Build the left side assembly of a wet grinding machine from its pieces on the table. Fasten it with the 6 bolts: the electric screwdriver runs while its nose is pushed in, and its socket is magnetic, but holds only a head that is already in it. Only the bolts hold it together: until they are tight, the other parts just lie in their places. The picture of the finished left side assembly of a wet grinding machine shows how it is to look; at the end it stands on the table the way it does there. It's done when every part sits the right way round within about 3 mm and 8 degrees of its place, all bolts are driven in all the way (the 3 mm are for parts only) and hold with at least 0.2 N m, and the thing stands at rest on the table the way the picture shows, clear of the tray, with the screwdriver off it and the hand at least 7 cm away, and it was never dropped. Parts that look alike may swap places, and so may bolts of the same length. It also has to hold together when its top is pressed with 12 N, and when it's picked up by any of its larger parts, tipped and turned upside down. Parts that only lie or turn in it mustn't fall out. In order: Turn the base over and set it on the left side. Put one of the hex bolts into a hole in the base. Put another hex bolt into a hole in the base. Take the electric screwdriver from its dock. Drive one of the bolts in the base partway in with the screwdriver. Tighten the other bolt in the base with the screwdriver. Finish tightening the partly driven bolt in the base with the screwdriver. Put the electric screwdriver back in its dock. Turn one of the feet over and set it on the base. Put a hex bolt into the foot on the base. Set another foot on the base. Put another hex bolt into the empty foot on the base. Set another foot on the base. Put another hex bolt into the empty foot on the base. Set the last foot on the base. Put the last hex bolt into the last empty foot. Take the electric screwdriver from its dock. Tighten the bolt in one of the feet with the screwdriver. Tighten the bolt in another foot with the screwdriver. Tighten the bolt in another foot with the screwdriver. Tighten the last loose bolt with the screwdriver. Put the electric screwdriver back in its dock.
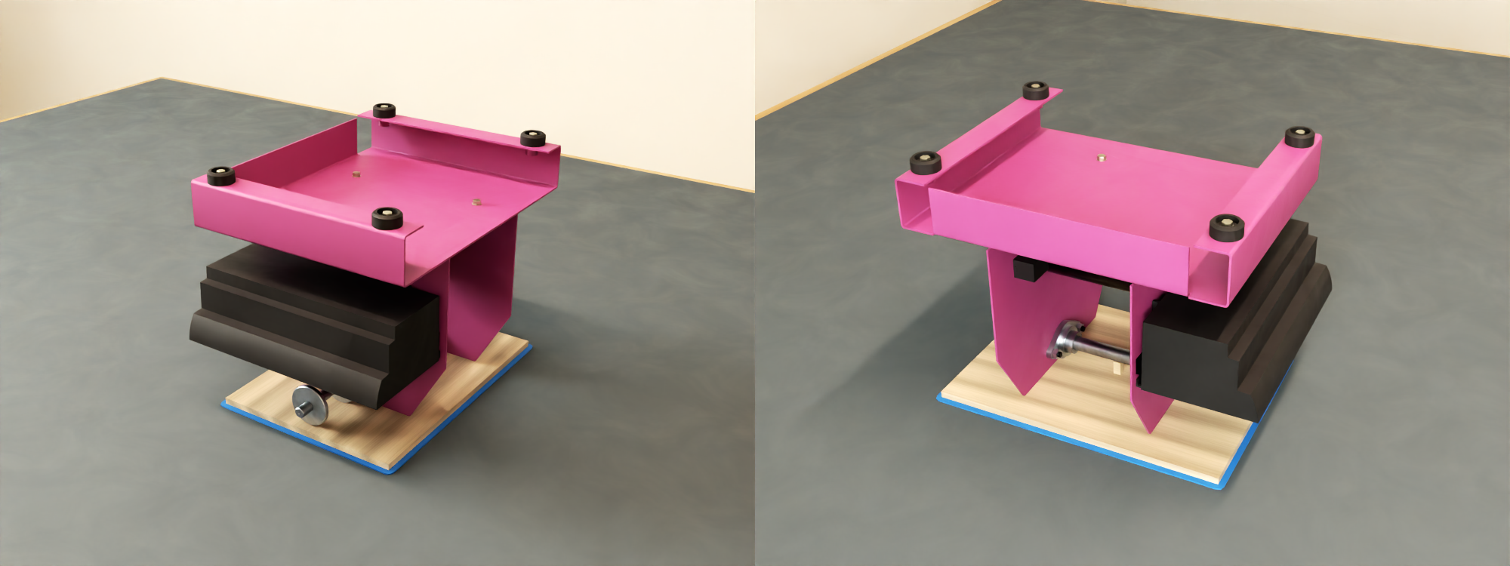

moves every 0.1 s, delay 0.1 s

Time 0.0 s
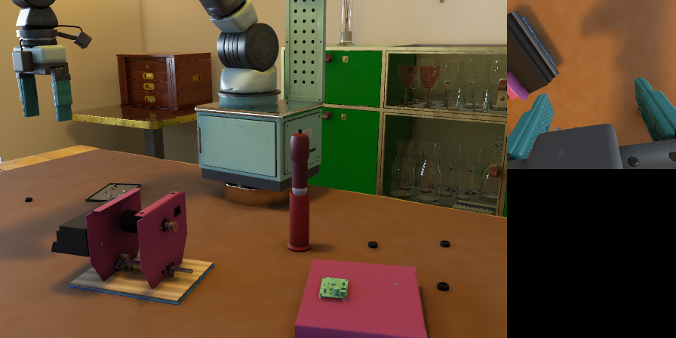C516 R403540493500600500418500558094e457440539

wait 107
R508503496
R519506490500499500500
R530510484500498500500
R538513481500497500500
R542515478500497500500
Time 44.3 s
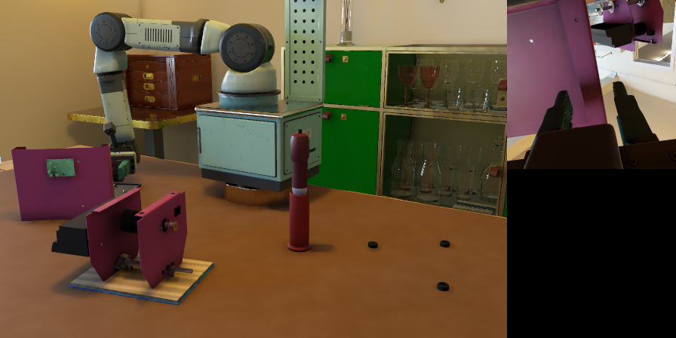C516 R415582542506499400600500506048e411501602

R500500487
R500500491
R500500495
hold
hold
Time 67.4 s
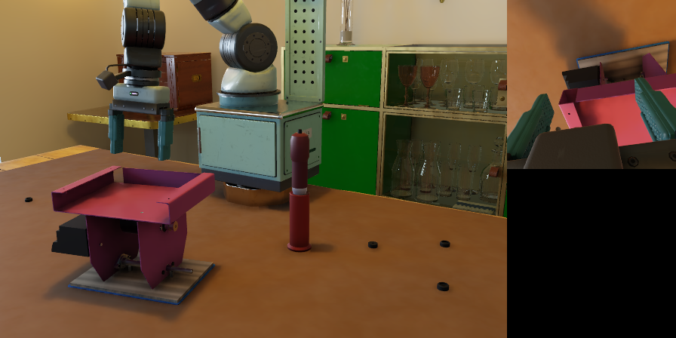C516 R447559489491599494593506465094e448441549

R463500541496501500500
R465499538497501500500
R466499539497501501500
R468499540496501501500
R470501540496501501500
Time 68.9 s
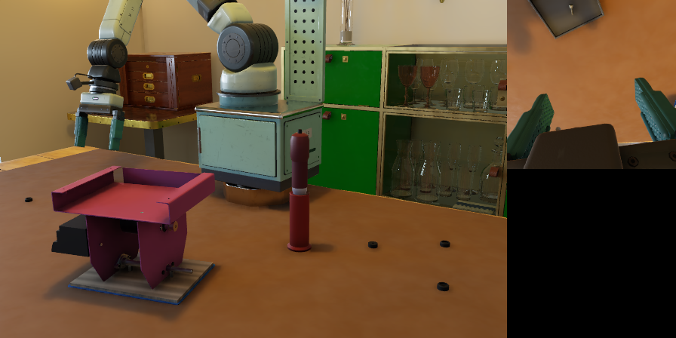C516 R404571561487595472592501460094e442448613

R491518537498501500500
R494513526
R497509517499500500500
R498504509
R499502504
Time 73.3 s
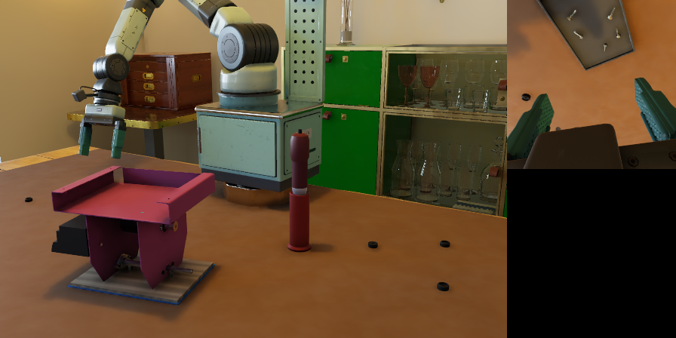C516 R400579577486594469591500460094e444461631

R503512496489503509460
R505517494483503512460
R505517494479503514460e492522511
R505518495476502514460e502545536
R505518495475501513461
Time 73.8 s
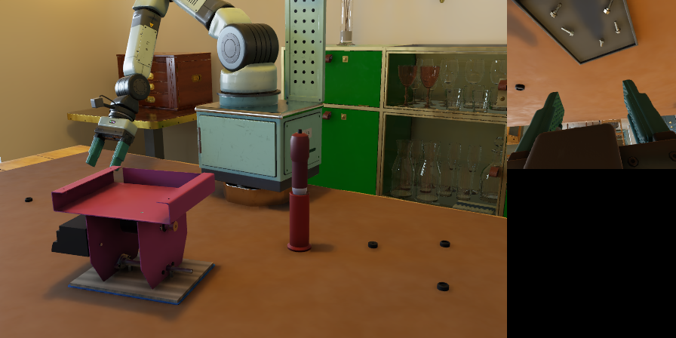C516 R402586574470581449589504455069e441465633

R505518495475500511500
R506519495477500509500
R506518496484499505500
R504516497492499502500
R501512499497500500500
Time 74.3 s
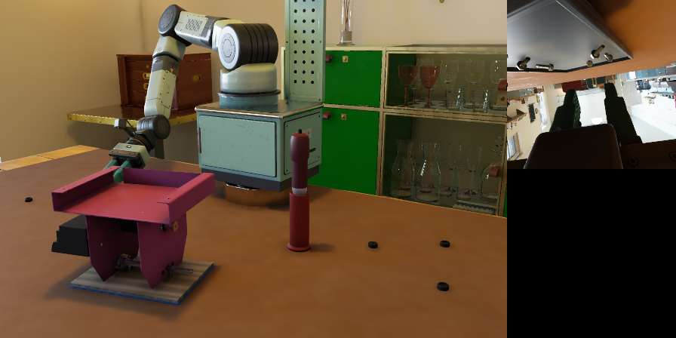C516 R405596572459546422589501454030e447497653

R500506500499500500500
R500502500
hold
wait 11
R500500500500500500482
R500500500500501500500
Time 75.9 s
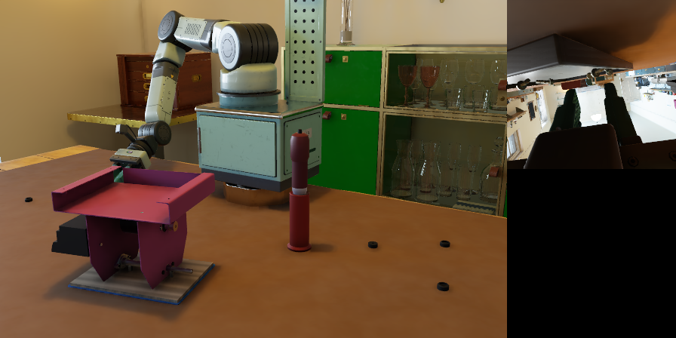C516 R405599571459544420589500454030e446501653

R500500499500503500500
R500501499500504500500
R501501500500504500500
R501500500500504500500
R500500500500504500500e510507506
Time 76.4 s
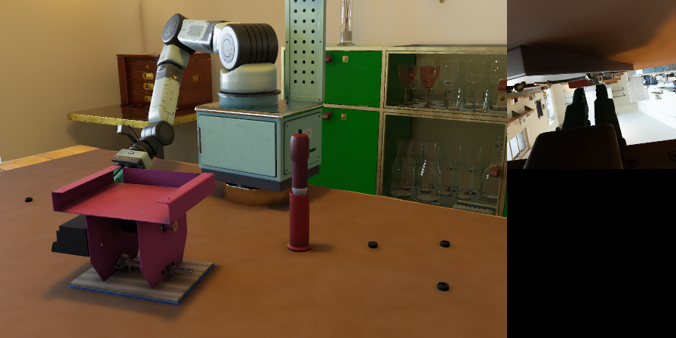C516 R405599571455544422586500450012e449504655

R500501500500503500500
R500500500500503500500
R499500500
R499501500500502500500
R500504500
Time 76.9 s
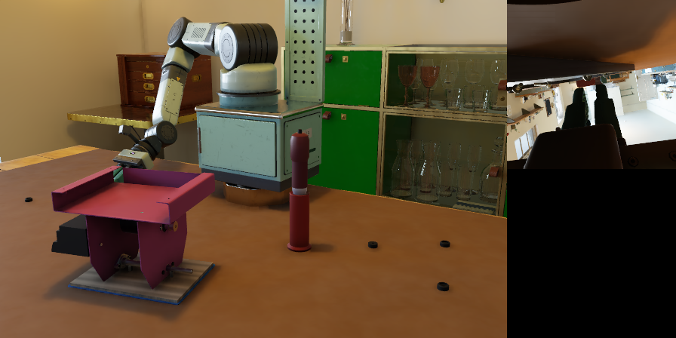C516 R405600571450544425583500444012e452506657

R501505500
R500505500
R500505500
R500504500
R500503501
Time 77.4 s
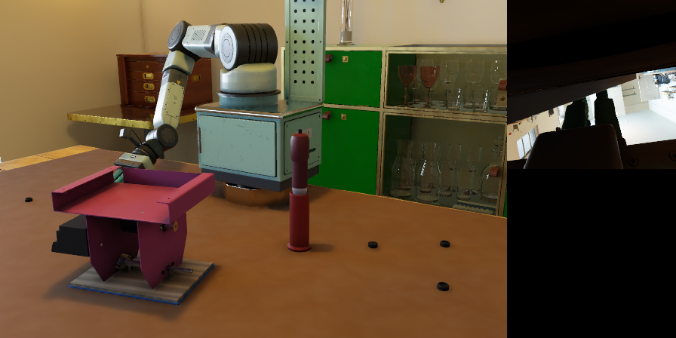C516 R405602571449544426583500444012e452509657

R500503500
hold
R500500500
hold
R500500500
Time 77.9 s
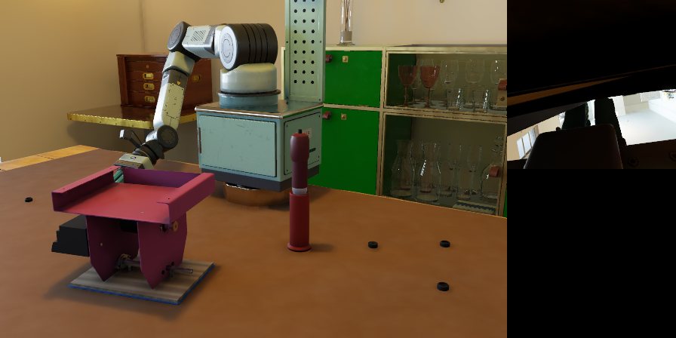C516 R405603571449544426583500444012e452509657

hold
hold
hold
R500500500500500500488
hold
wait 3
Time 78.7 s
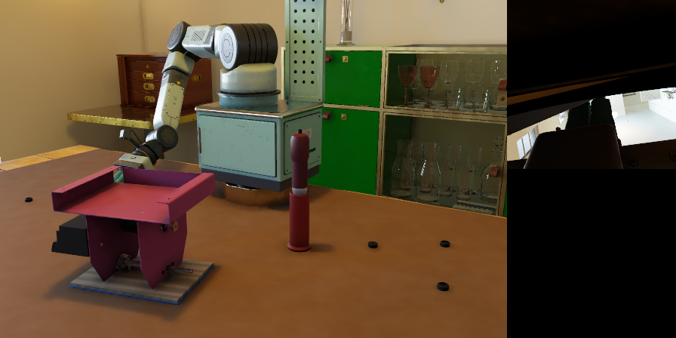C516 R405603571449544426583500444006e452509657

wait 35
R500494499500499500500
R501482498501497500500
R502472492503493498500
R502467482505487497500
R503465473507482496500
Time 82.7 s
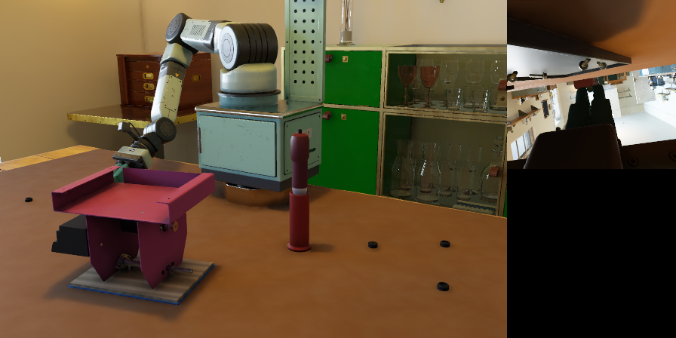C516 R406596570454546424585500448006e450501655

R504464469508480496500
R504463467509479497500
R503463469510478498500
R504464469510476498500
R508466467511475498500
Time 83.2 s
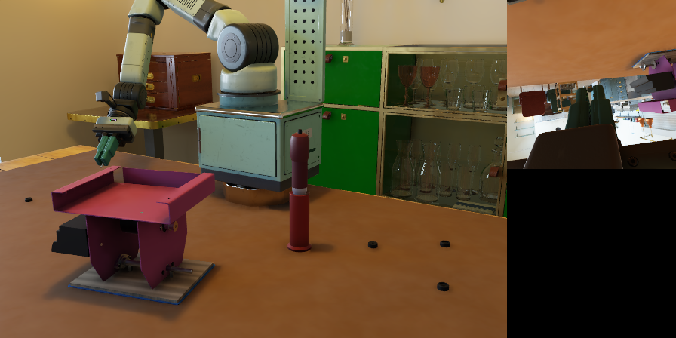C516 R408578555482559421598501479006e436466628

R511467464512474500500
R514472464512474501500
R517477464511473502500
R521480462511472504500
R522483462511473506500
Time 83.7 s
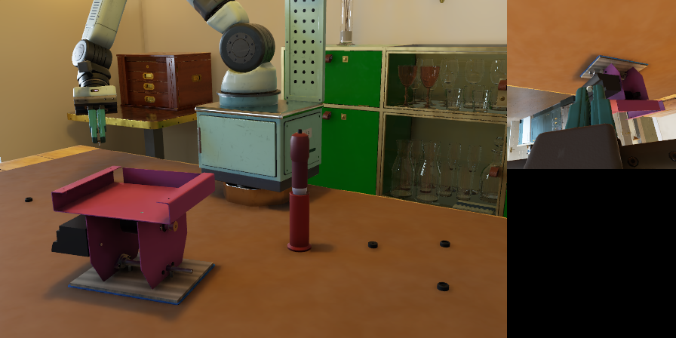C516 R413560536518575437596500527006e438443589

R523485460511472507500
R523488459510472507500
R521493460509473508500
R521496461508473509500
R523499460507472511500
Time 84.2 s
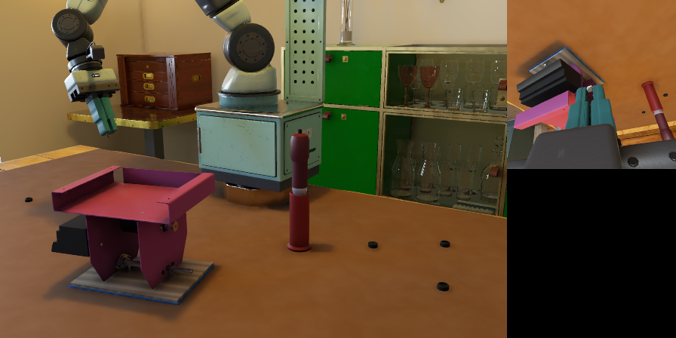C516 R427552513533590471565500576006e447437564

R523500460506472511500e513501466
R523499459504473511500
R523500458503474512500
R520502457502474512500
R518503456501474511500
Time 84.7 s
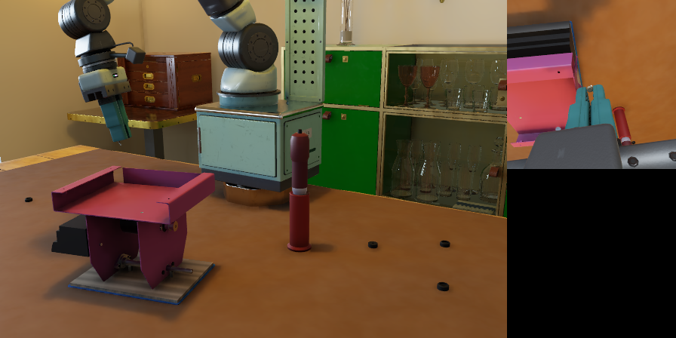C516 R440551491521598496519500598006e455438545

R517505456500475511500
R517506453498476512500
R516509452497477511500
R515511451497478510500
R513511452496479509500
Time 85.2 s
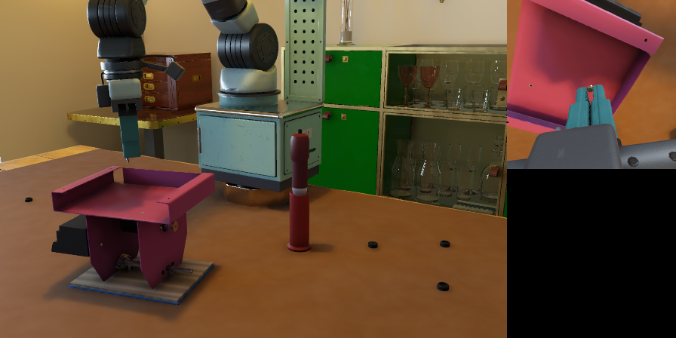C516 R449554466500600500472500596006e464444527

R512511456496480508500
R511512464496483506500e505517480
R507514475496488504500
R502514489
R500512497499498501500
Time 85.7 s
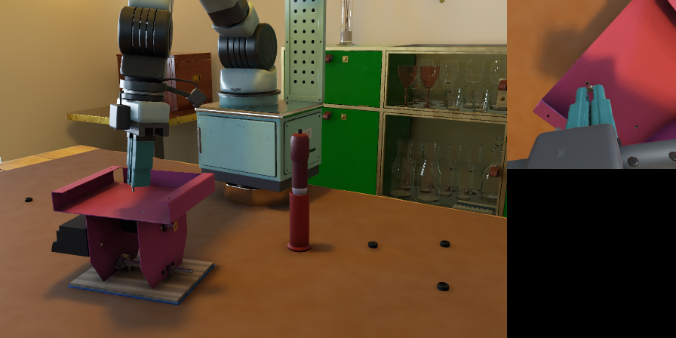C516 R455561445489599492442500581006e468453514

R499507499
hold
hold
R500500500
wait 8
R501501501
R502503502
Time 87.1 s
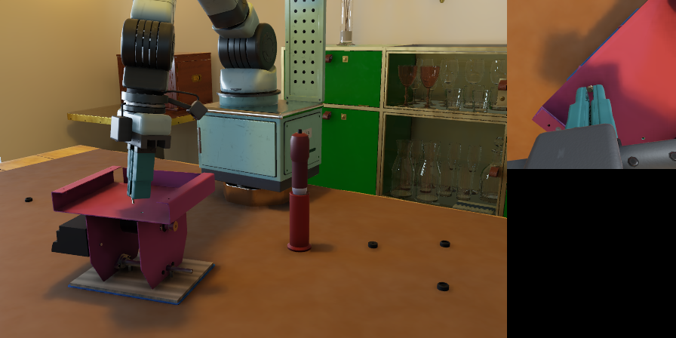C516 R455565444488599491440500580006e468455512

R503505502
R503505502
R503505502
R503505502
R502504502
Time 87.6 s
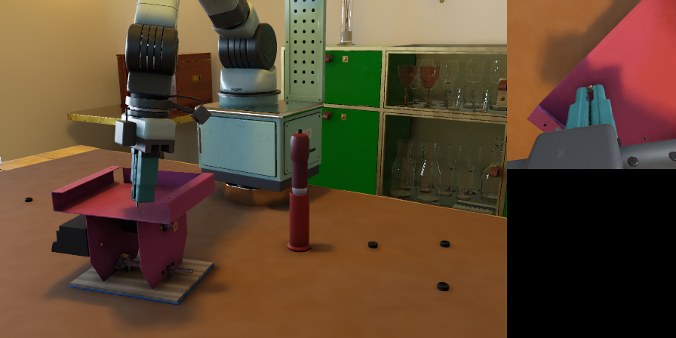C516 R457567445488599491440500580006e469456512

R502504501
R501503501
R501503501
R501503501
R501503501
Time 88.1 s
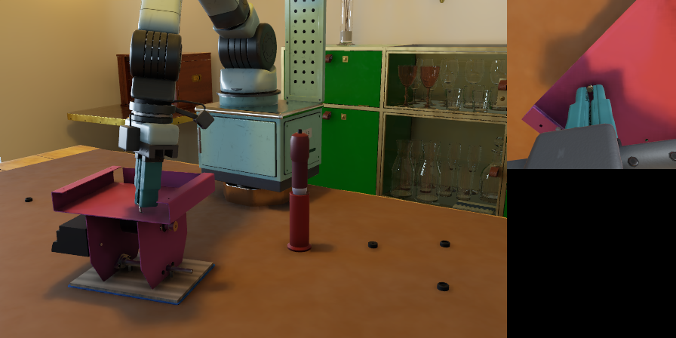C516 R458569445488599491440500580006e469456511

R500503501
R500504502
hold
hold
hold
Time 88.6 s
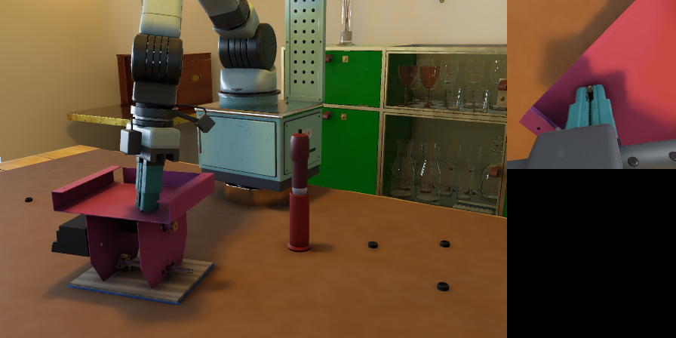C516 R458570446488599491440500580006e469457511

hold
hold
R500500500500500500514
R500500500500500500512
hold
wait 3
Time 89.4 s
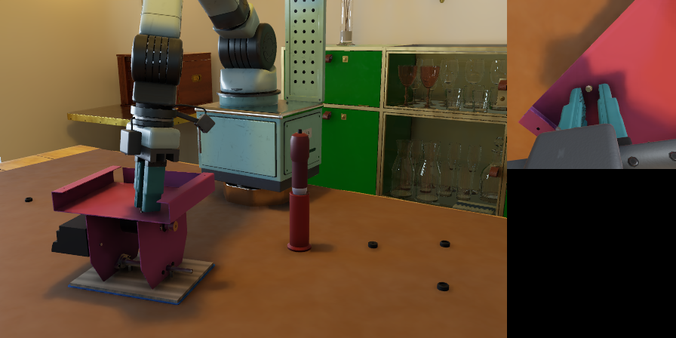C516 R458570446488599491440500580018e469457511

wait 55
R499494502501500501500
R498482504502499501500
R493478514504497502500
R486481531508495503500
R481486545510494503500
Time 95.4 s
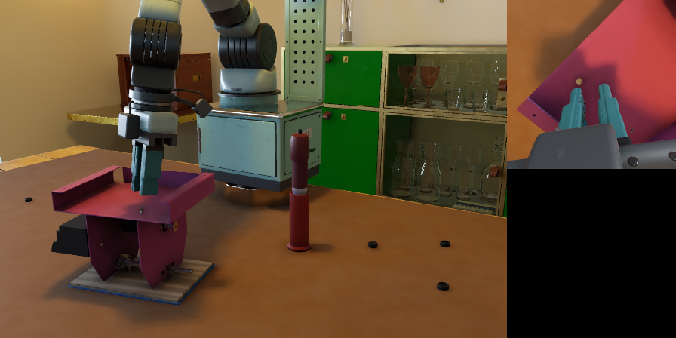C516 R457564449486599493439497579018e470453514

R480488551511493503500
R479490553513492504500
R479493550514492503500e494489517
R478494549514492502512
R477494550515492502500
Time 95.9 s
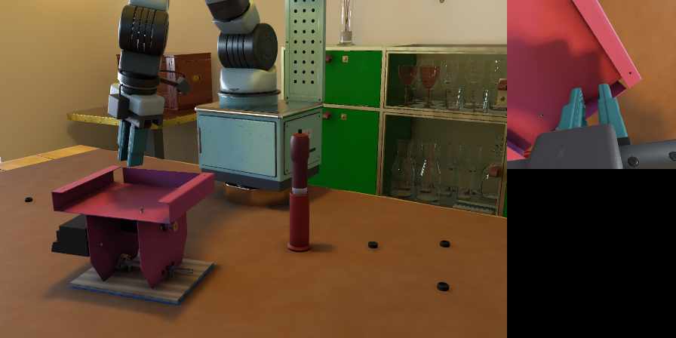C516 R444558478479597515429475565018e468444524

R475495550515491501500
R473499548516491500500
R473500544516491499500
R474498545516491499500
R474498548516491498500
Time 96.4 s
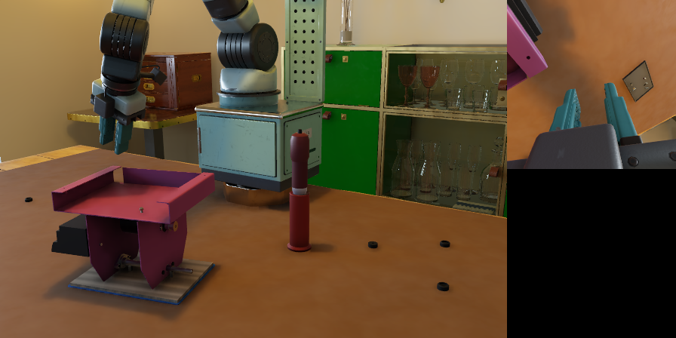C516 R430556504474589537419459542030e464441530

R475500549517491497500
R476502548517491496500e484505505
R478503547516491495500
R479506548516491494500
R479509549516491494500
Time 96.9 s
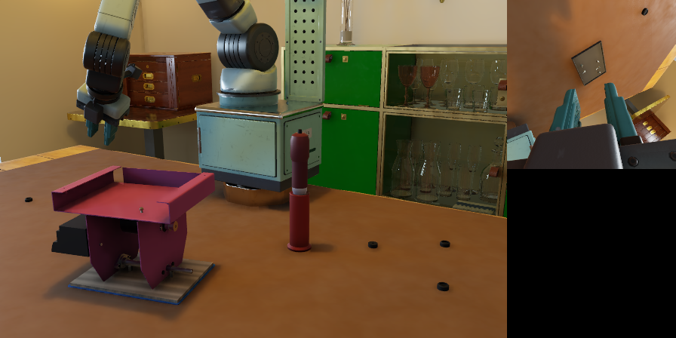C516 R416557530472576558411456514030e457443533

R481513547515491493500
R483518546515491492500
R485525543515492492500
R488529539514492492500
R490534538513492491500
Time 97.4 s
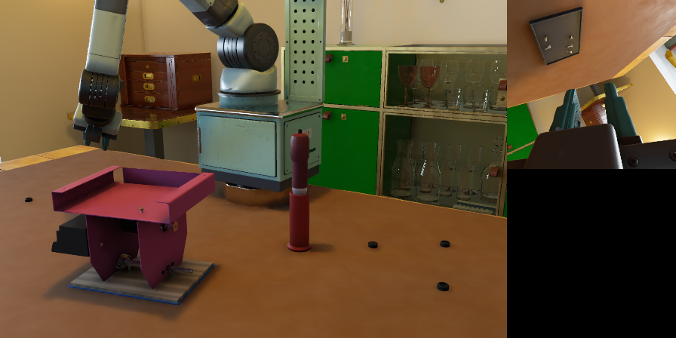C516 R406567555471561574405470488030e446453531

R492537535512493491500e472542491
R492538533512494491500
R492537533511494491500
R494535531509494492500
R496532528508495493500
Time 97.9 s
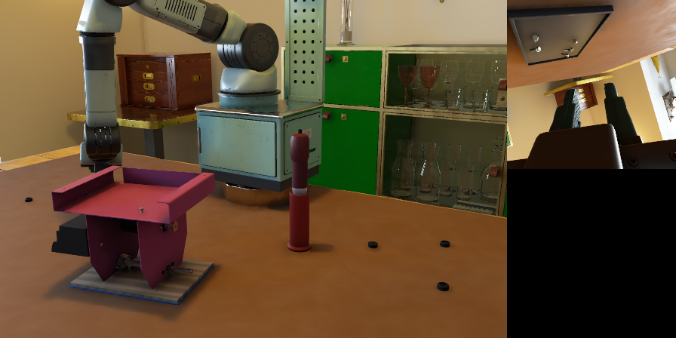C516 R402586573471549582405489472030e431476527

R497527521506497495500
R499520510502498497500
R500514503
R500507501
R500502500
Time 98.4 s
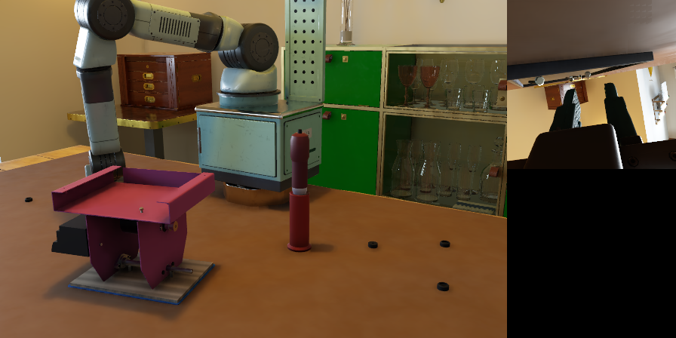C516 R401599582470544584406500466030e426492526

R500500499501500500500
hold
R500500500
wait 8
R500500500500500500482
R500502500500498500500
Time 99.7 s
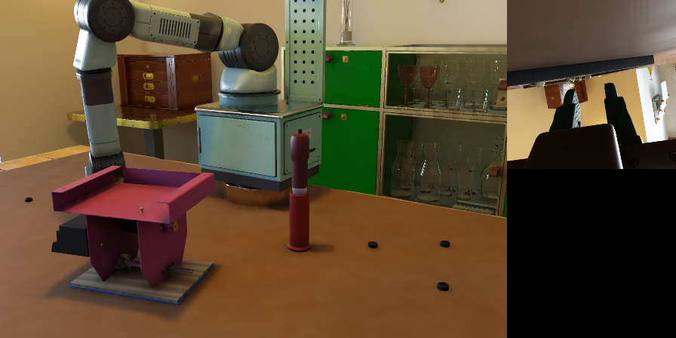C516 R401599582470544585406500466030e426493525

R500503501499497500500
R500504502500497500500
R499504502500498500500
R499505501
R499505501
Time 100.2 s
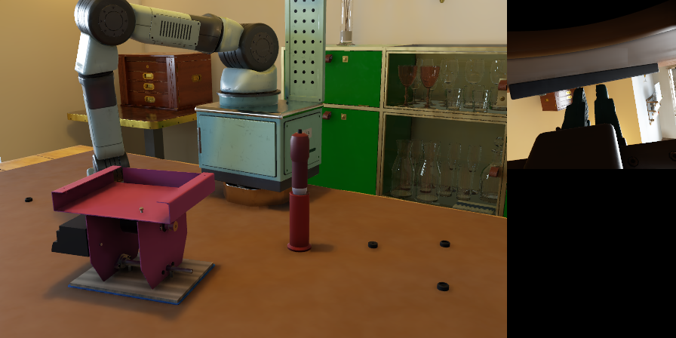C516 R400601583467544583407500463012e426494524

R500504500
R500502499
R500502499e498502502
R500503500
R500500500
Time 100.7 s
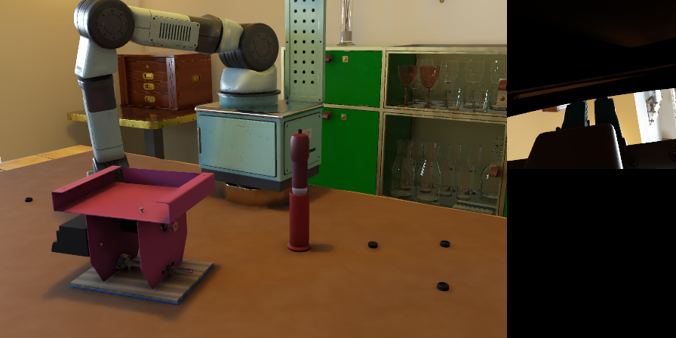C516 R400603583466544583407500463012e426496524

R500500500
hold
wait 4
R500500500500500500488
hold
hold
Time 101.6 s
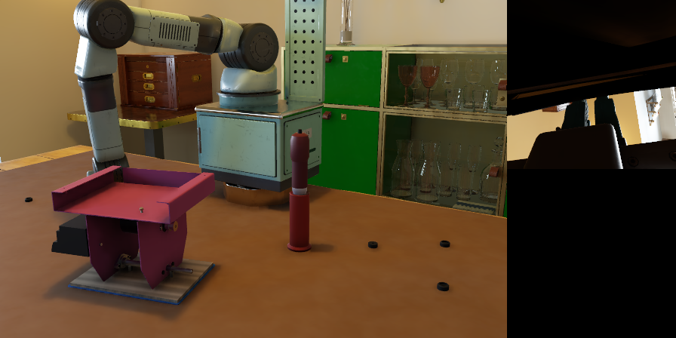C516 R400603583466544583407500463012e426496525

hold
hold
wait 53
R501491499499501500500
R501479497498503500500
R504470489496508499500
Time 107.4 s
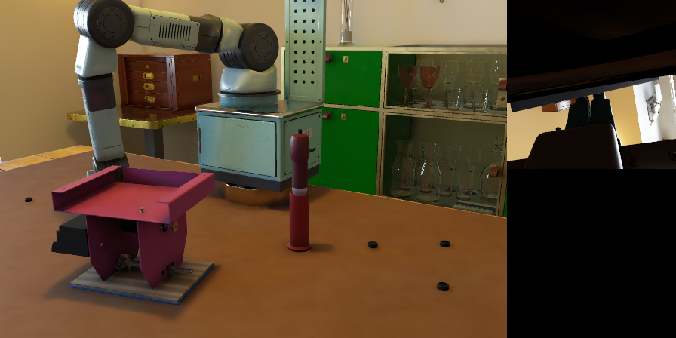C516 R400602583467544583407500463006e426494525

R508466479493515498500
R510463471491519497500
R510462467490521498500
R510462466488523499500
R511463465487524500500
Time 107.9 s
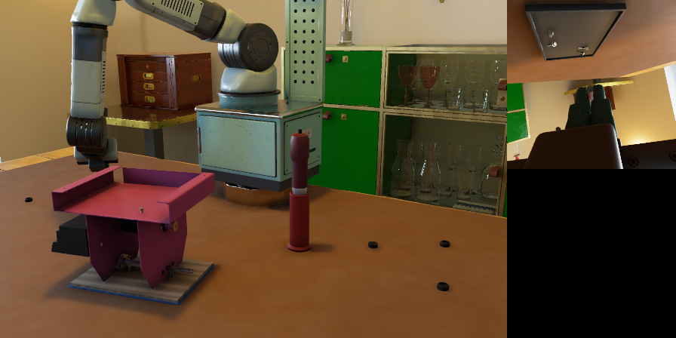C516 R404583571490557582401499489006e429471534

R513463463487526501500
R515465461487526502500
R516468457486528503500
R517473455486528505500e511479517
R518478454487528506500
